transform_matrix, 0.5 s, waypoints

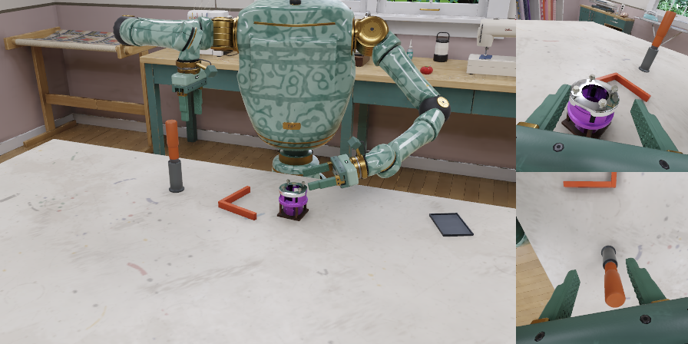R 433 -256 250, 0 0 -100, 97 -26 0, 60. L 508 89 100, 25 -95 -20, -97 -26 1, 78. Base. Camera 1846 183 705, -90 -16 -40, -17 99 -1
right matrix: 0.260 0.965 0.001 0.433 0.965 -0.260 -0.004 -0.256 -0.004 0.002 -1.000 0.250; gripper: 0.060
left matrix: 0.058 -0.965 0.255 0.508 -0.192 -0.261 -0.946 0.089 0.980 0.006 -0.200 0.100; gripper: 0.078
base: 0.000 0.000 0.000

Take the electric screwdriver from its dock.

right matrix: 0.226 0.974 0.002 0.422 0.974 -0.226 -0.001 -0.324 -0.001 0.002 -1.000 0.247
left matrix: 0.053 -0.965 0.255 0.513 -0.201 -0.260 -0.944 0.094 0.978 -0.001 -0.208 0.069; gripper: 0.107
